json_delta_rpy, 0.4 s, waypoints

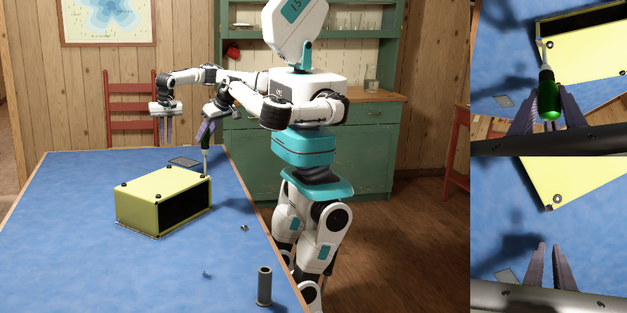R 539 -253 238, 0 -17 -99, 100 0 0, 15. L 435 -43 304, 28 -47 -84, 85 52 0, 38. Base. Camera 888 1641 829, -31 -89 -33, -95 32 1

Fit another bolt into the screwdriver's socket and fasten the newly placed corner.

{"right": {"position": {"x": 0.6, "y": 0.2, "z": -0.3}}, "left": {"position": {"x": 0.0, "y": 1.4, "z": -4.1}, "rotation": {"roll": 0.3, "pitch": 0.0, "yaw": 0.0}, "grip": 0.00}, "base": {"forward": 0.0, "left": 0.1, "turn_left": 0.0}}
